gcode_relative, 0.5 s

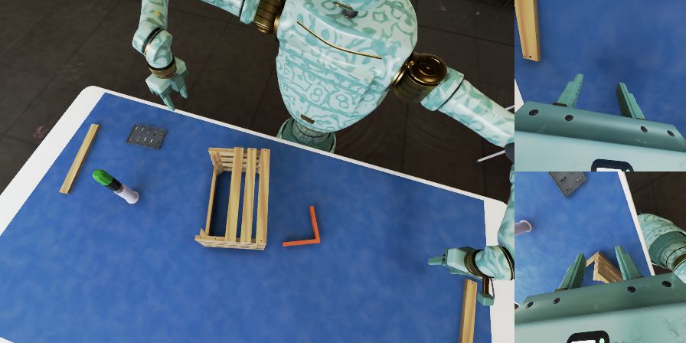R 449 -347 287, 0 0 -100, -100 0 0, 51. L 397 616 100, 0 -1 -100, 18 -98 1, 57. Base. Camera 750 132 910, -34 -20 -92, -54 84 2

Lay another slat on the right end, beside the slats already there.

T2 G91 G1 X-11.2 Y45.4 Z-10.2 A0.0 B-0.2 C-1.1 S57.1
